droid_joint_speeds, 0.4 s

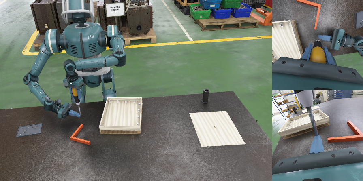R joints 24 37 -49 89 -61 36 -85, 464 -46 60, 27 92 -27, 96 -28 0, 0. L joints 86 7 -83 80 -95 96 48, 469 -33 212, 1 1 -100, -43 -90 -1, 36. Torso joints 396. Base. Camera 1708 281 1035, -84 4 -55, 7 100 -4

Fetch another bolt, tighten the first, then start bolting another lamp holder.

[0.00, 0.00, 0.00, 0.01, 0.00, 0.00, 0.01, 1.00, 0.02, 0.00, -0.02, 0.00, 0.02, -0.02, 0.00, 1.00, -0.002, 0.000, 0.000, 0.000]
